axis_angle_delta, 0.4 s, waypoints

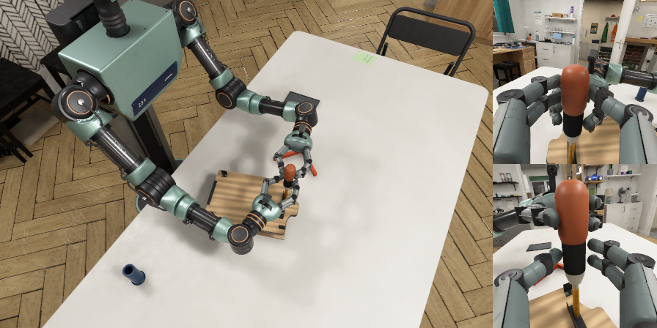R 637 -36 207, 13 99 -1, 99 -13 -1, 31, tips 0 -25 145, 12 24 146, -12 24 147. L 637 -25 253, 22 -98 -1, -98 -22 3, 27, tips 0 22 145, 12 -22 146, -12 -22 146. Base. Camera 829 -524 1088, -32 46 -83, 86 51 -5

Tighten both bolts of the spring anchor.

right position: -0.1 0.0 0.2; rotation: -0.61 0.79 -0.10 0.1; gripper: 4.4; thumb: 0.0 -0.7 0.0; index: 0.0 0.5 0.0; middle: 0.0 0.6 0.0
left position: 0.0 0.0 0.4; rotation: -0.08 -0.93 -0.35 0.2; gripper: 1.2; thumb: 0.0 -3.3 -1.7; index: 0.0 2.7 -1.2; middle: 0.0 2.6 -1.0
base: 0.0 0.0 0.0
